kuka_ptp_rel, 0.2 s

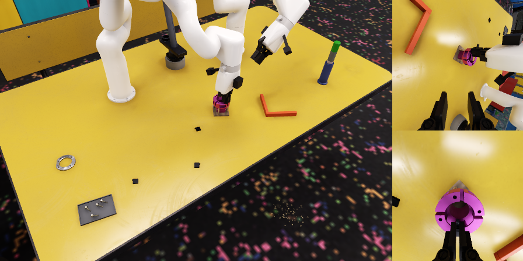R joints 44 14 -5 123 2 44 -154, 431 -22 853, -1 -1 -100, -21 98 -1, 4. L joints 21 -20 -19 151 48 57 -28, 386 180 949, -1 -71 -71, 1 -71 71, 31. Camera 1148 -681 1674, -56 40 -73, 57 82 1

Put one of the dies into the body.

R: GRIP(19.2)
